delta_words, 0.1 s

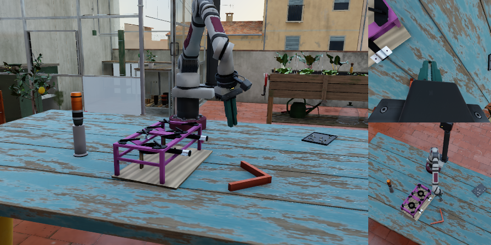R 161 246 1001, 19 95 25, 84 -29 46, 6. Camera 364, 0 24 97, 100 -1 0

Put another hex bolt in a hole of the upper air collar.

R left 44 up 3 near 22 tipnear 1 cw 12 tipleft 9 close 6
